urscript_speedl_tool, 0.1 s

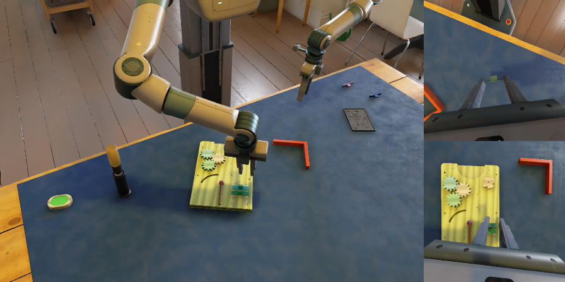R 115 888 776, 10 97 23, 97 -4 -24, 28. L 397 916 1243, -8 100 -4, 52 7 85, 55. Base. Camera 1736, 0 69 72, 100 0 0

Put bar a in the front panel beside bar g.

speedl(in_tool([0.228, 0.083, -0.058, -0.43, 0.35, 0.91]), a=5) # right
rq_move(200) # right
speedl(in_tool([-0.017, -0.245, 0.005, 0.56, 0.53, -0.74]), a=5) # left
rq_move(166) # left
set_base([0.000, 0.000, 0.00])
